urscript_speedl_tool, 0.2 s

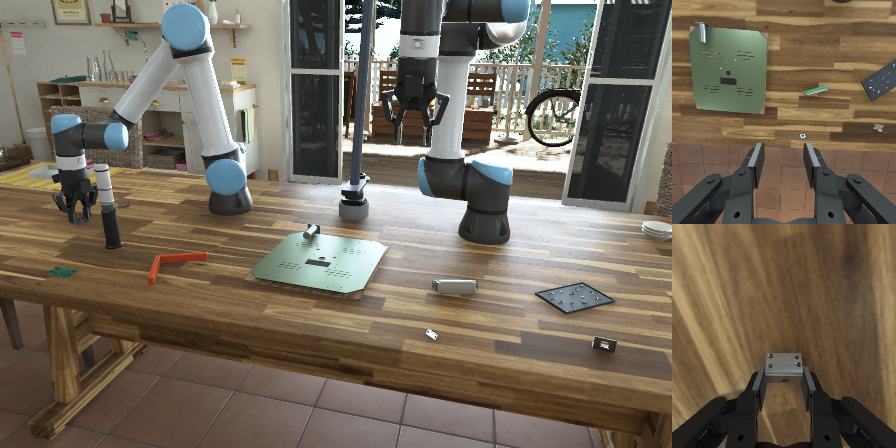R -774 531 1413, -5 100 2, 51 1 86, 37. L 157 195 1008, 0 100 7, 97 2 -23, 44. Camera 1338, 0 37 93, 100 -1 0

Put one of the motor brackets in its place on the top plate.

speedl(in_tool([-0.081, 0.039, -0.166, 0.01, -0.04, 0.04]), a=5) # right
rq_move(177) # right
speedl(in_tool([-0.015, -0.052, 0.080, 0.16, 0.58, -0.31]), a=5) # left
rq_move(216) # left
